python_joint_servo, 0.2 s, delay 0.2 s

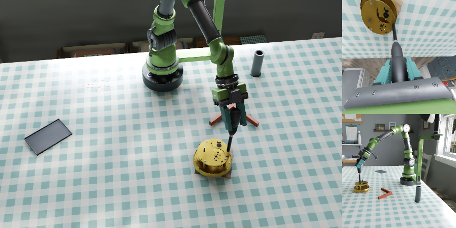R joints -28 9 -5 108 -16 32 5, 454 184 983, 56 16 -81, -28 96 0, 39. Camera 1229 -98 1974, -64 7 -76, 11 99 0
arm.servo_j([-0.497, 0.158, -0.083, 1.889, -0.281, 0.559, 0.089])
arm.gripper.move(0.039)

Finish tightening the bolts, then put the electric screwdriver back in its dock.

arm.servo_j([-0.496, 0.167, -0.084, 1.902, -0.275, 0.539, 0.097])
arm.gripper.move(0.029)
